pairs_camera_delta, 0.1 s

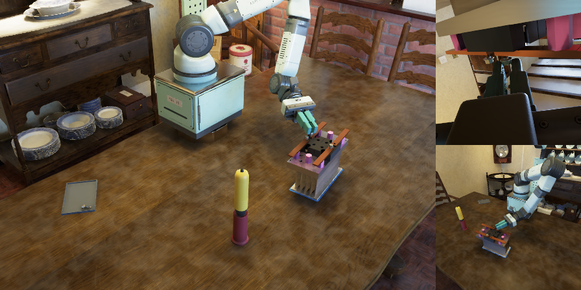R 285 -52 1341, 29 69 -67, 96 -17 24, 10. Camera 877, 0 -84 -55

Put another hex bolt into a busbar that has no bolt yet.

position x=+0 y=+1 z=-1 grip=+15
